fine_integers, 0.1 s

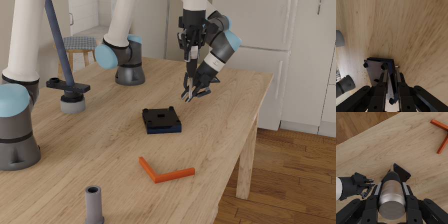R 505 -19 299, 0 -1 -100, -40 -92 1, 37. L 451 130 85, -52 -28 -81, 77 27 -58, 14. Camera 890 -1310 658, -31 86 -39, 94 35 2
50452,-1912,29873,30679,-6420,-56,3730,45071,12978,8506,-15559,-22611,7910,1401

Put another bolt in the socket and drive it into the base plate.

50445,-1883,29983,30695,-6422,-46,2762,44698,12235,8395,-20000,-20785,6645,1400
